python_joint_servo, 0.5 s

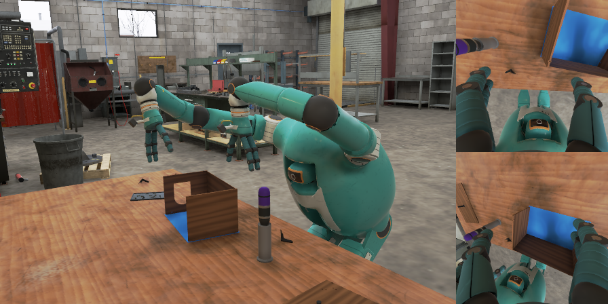R joints 122 52 -52 52 -78 107 -58, 632 -154 1042, -4 37 -93, 7 -92 -37, 126, tips 0 -75 146, 12 74 147, -12 74 147. L joints 138 53 -72 102 -64 99 -7, 438 42 1019, 0 0 -100, 0 -100 0, 126, tips 0 75 145, 12 -74 147, -12 -74 147. Torso joints 355. Base. Camera 1144 1129 1319, -51 -84 -20, -85 52 -3
right.servo_j([2.135, 0.899, -0.904, 0.911, -1.353, 1.874, -1.015])
right.gripper.move(0.126)
right.move_thumb(0.000, -0.075, 0.146)
right.move_index(0.012, 0.074, 0.147)
right.move_middle(-0.012, 0.074, 0.147)
left.servo_j([2.401, 0.922, -1.261, 1.773, -1.126, 1.731, -0.130])
left.gripper.move(0.126)
left.move_thumb(0.000, 0.075, 0.145)
left.move_index(0.012, -0.074, 0.147)
left.move_middle(-0.012, -0.074, 0.147)
torso.move(0.355)
base.move(0.000, 0.000, 0.000)

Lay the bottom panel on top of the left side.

right.servo_j([2.164, 0.879, -0.943, 0.895, -1.399, 1.907, -1.076])
